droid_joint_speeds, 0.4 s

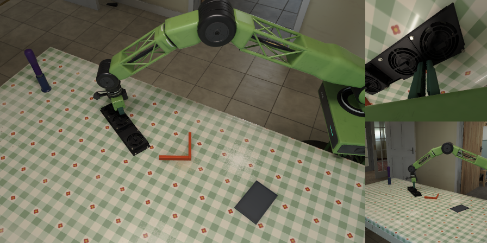R joints -5 63 63 -2 57 161, 1077 85 23, -6 -3 -100, 43 -90 0, 6. Torso joints 605. Base. Camera 717 953 1084, 6 -62 -78, -100 -10 0

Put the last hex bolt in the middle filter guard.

[0.00, 0.01, -0.02, 0.02, 0.03, 0.22, 1.00, 0.000, 0.000, 0.000, 0.000]
